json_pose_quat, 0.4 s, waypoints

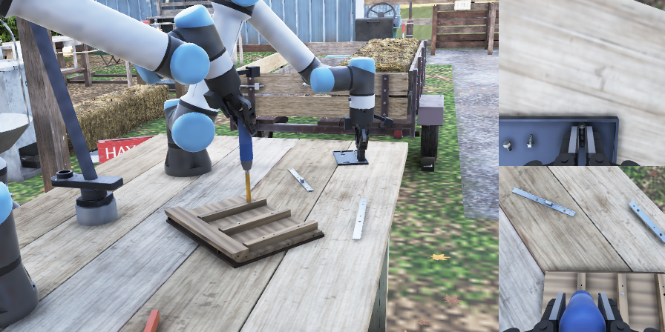R 370 107 229, 26 33 -91, 81 -59 1, 32. L 580 600 28, 0 0 -100, 29 -96 0, 6. Camera 804 -1100 524, -32 90 -30, 95 32 -5
{"right": {"position": [0.370, 0.107, 0.229], "rotation": [0.093, -0.870, -0.443, -0.196], "gripper": 0.032}, "left": {"position": [0.580, 0.600, 0.028], "rotation": [0.001, 0.989, 0.147, -0.002], "gripper": 0.006}}

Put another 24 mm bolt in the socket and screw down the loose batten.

{"right": {"position": [0.370, 0.107, 0.225], "rotation": [0.092, -0.870, -0.443, -0.195], "gripper": 0.022}, "left": {"position": [0.582, 0.601, 0.026], "gripper": 0.001}}
